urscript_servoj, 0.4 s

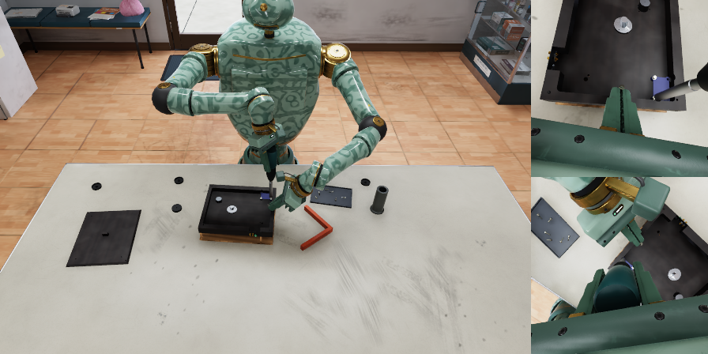R joints 106 18 -86 101 117 -99 64, 498 10 208, 16 19 -97, 75 -66 0, 37. L joints 79 25 -76 76 -99 77 -81, 555 14 77, -11 -64 -76, -98 18 0, 2. Torso joints 245. Base. Camera 1406 -3 991, -74 -1 -68, -1 100 0
servoj([1.8475, 0.3139, -1.5024, 1.7551, 2.0363, -1.7215, 1.1233]) # right
rq_move(168) # right
servoj([1.3756, 0.4280, -1.3235, 1.3248, -1.7300, 1.3420, -1.4188]) # left
rq_move(251) # left
set_torso([0.245])
set_base([0.000, 0.000, 0.0000])

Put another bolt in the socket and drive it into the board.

servoj([1.9098, 0.3045, -1.4865, 1.7320, 2.1152, -1.7538, 1.1277]) # right
rq_move(255) # right
servoj([1.4166, 0.4471, -1.3132, 1.3692, -1.7242, 1.3734, -1.3826]) # left
rq_move(254) # left
set_base([0.000, 0.000, 0.0001])
